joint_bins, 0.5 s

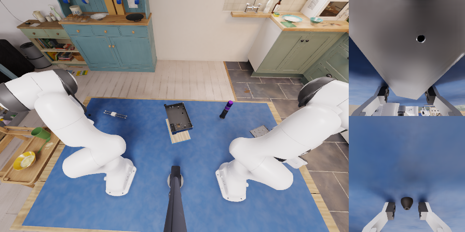R joints -43 21 -23 153 10 20 -30, 170 -701 16, -16 16 -97, -71 -71 0, 38. L joints -33 28 -21 136 26 45 -5, 292 685 16, -12 -40 -91, 95 -31 1, 59. Camera -89 3 901, 55 2 -83, 4 -100 0

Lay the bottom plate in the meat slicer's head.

128 128 128 128 128 128 128 120 129 126 128 132 129 126 128 185
